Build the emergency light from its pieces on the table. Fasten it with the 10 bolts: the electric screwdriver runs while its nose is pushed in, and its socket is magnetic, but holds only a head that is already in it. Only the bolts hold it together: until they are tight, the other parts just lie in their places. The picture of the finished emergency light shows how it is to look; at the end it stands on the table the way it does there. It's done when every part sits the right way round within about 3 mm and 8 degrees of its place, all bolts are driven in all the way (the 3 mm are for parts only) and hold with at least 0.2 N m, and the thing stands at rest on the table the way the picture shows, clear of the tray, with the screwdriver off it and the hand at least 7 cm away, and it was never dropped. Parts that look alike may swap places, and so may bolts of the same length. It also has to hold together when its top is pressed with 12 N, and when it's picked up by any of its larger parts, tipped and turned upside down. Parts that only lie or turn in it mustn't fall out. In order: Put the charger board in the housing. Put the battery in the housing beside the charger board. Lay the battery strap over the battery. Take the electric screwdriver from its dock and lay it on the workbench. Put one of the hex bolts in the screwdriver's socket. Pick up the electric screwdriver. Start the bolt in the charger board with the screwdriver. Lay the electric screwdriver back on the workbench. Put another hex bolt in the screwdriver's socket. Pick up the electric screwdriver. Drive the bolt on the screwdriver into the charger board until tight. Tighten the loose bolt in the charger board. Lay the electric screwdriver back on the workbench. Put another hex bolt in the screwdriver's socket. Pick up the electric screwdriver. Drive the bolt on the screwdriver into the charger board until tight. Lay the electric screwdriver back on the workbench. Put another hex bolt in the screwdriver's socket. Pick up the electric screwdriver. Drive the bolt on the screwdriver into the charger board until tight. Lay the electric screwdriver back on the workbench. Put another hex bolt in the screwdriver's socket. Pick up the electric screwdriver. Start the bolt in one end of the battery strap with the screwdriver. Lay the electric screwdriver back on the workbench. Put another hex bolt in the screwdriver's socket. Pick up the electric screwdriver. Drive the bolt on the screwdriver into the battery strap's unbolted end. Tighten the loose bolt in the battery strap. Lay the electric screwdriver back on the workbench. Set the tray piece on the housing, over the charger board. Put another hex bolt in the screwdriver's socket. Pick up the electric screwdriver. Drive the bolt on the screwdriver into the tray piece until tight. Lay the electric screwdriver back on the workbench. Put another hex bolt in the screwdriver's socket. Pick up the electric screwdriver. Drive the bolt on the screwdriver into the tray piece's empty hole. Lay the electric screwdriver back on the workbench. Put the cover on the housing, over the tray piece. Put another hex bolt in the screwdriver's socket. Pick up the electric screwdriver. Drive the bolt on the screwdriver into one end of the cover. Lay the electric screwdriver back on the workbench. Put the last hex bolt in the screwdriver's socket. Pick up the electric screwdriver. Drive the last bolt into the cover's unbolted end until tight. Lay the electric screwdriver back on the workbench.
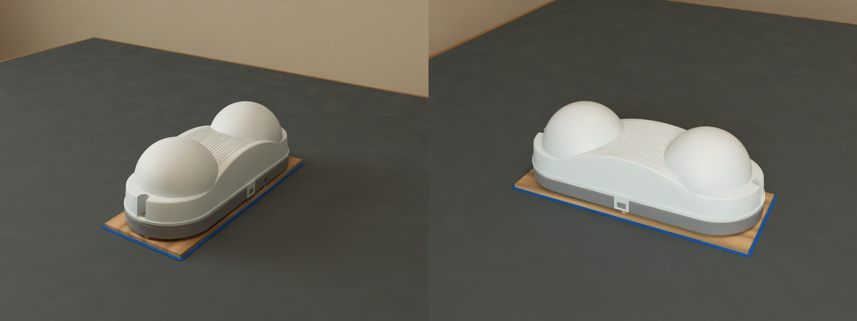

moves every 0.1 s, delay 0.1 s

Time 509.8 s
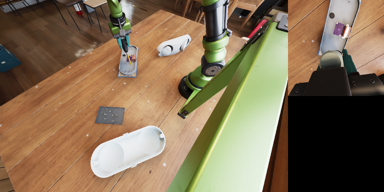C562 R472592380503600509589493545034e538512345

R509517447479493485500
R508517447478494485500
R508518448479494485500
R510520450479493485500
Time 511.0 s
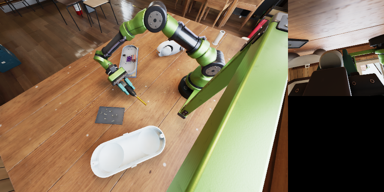C562 R482617318564553445566498575034e509542349

R502520494
R500520498499500500500
R500517499
R500514500
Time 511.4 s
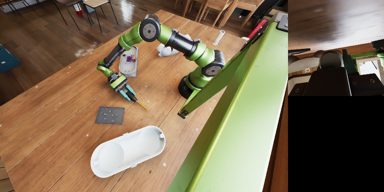C562 R483626314567547442565500576034e505550349

R500509500
R500506500
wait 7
R501507500500499500514
hold
hold
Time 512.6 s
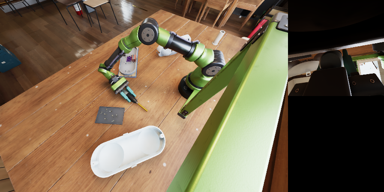C562 R483629314567547443565499576034e504552348

hold
R501506500
hold
hold
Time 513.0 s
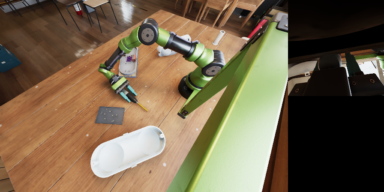C562 R483629315568546443565500576046e504553349

hold
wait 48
R497505498
R496504499
R493501502501501502500
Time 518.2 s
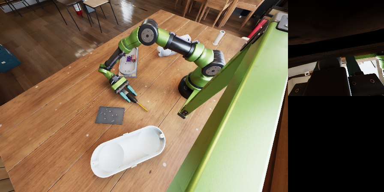C562 R483629315568546443564500577046e504553349

R490499505
R490495507
R490492508
R491488508500499500500
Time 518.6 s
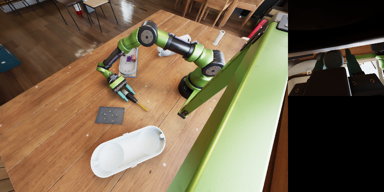C562 R480628317567547443565500576048e504555350

R492482505500498500461
R492474500501495502500
R492467494502490503500
R492466488504485506500
